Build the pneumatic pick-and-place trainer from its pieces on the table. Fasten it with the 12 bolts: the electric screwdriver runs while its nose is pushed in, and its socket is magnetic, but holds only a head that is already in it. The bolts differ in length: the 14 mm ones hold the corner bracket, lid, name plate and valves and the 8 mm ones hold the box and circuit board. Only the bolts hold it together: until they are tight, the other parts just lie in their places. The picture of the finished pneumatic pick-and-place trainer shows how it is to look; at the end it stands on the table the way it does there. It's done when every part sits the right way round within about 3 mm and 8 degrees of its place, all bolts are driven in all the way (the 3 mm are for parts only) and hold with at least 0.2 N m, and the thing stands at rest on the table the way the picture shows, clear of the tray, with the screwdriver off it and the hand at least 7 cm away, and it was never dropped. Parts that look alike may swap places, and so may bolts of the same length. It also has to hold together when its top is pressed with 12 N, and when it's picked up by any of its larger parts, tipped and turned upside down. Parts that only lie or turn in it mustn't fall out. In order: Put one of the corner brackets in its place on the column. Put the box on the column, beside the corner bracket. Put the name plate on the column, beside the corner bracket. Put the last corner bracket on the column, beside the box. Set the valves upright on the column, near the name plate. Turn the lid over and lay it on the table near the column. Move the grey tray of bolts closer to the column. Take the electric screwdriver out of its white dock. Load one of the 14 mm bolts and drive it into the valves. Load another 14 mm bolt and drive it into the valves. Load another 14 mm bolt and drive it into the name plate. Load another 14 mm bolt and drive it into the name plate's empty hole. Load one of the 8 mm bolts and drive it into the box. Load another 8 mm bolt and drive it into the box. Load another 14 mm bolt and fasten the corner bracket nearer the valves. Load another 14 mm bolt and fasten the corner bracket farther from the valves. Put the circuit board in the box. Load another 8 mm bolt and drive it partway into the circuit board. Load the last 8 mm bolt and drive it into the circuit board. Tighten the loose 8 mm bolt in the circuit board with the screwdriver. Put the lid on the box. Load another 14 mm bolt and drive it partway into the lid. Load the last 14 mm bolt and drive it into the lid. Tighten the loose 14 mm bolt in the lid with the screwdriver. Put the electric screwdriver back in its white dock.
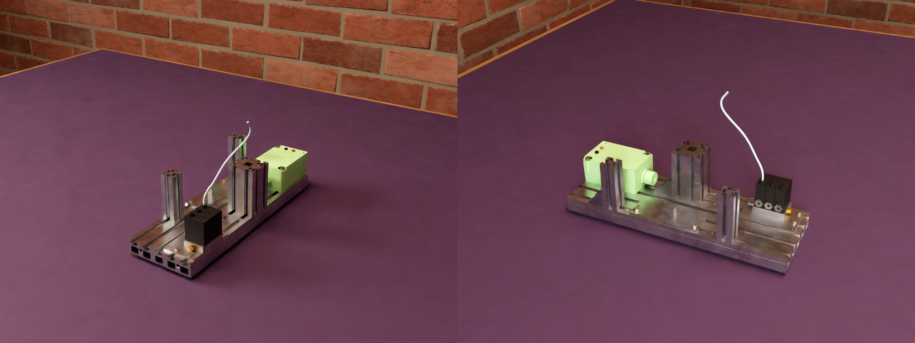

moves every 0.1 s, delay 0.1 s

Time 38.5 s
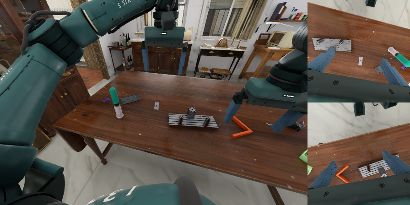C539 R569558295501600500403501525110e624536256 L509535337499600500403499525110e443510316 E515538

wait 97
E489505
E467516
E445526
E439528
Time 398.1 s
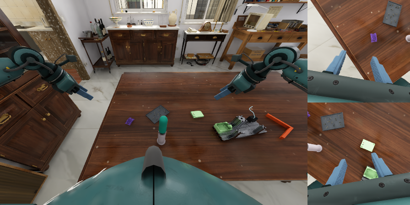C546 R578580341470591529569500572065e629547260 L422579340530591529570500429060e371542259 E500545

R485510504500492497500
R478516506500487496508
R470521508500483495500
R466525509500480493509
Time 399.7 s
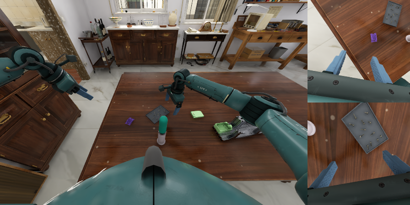C546 R522620356490600501461495592110e581563302 L422579340530591529570500429060e371542259 E500545

R466526511500479493500
R469526510501482494500
R477525507501486496500
R484524505500490497500
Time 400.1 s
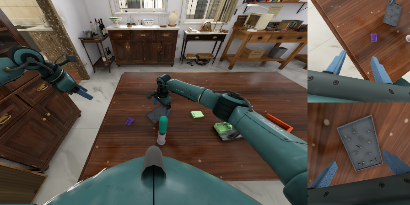C546 R509631360499600499438500578110e561564305 L422579340530591529570500429060e371542259 E500545

R492519503500495498500
R496513501
R499507501
hold
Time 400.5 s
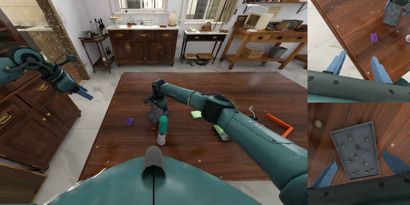C546 R507637361501600499434501575110e554566304 L422579340530591529570500429060e371542259 E500545

hold
R500500499500499500500
hold
R501500500500500500500
hold
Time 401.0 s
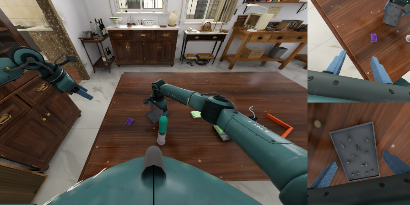C546 R507637360501600499433501575110e554566304 L422579340530591529570500429060e371542259 E500545

hold
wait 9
R500502500
R500505500
R500508500
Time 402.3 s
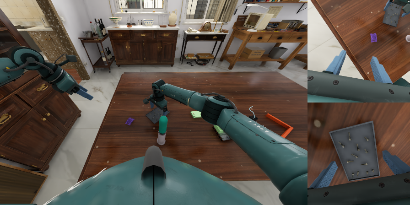C546 R507637361501600499434501575110e554566304 L422579340530591529570500429060e371542259 E500545

R501510500
R501509500501501500500
R500506500
hold
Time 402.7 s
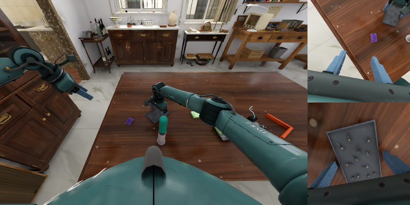C546 R507641361501600500434501575110e553568303 L422579340530591529570500429060e371542259 E500545

hold
R500500500500500500460
R500500500500500500460
R500500500500500500460
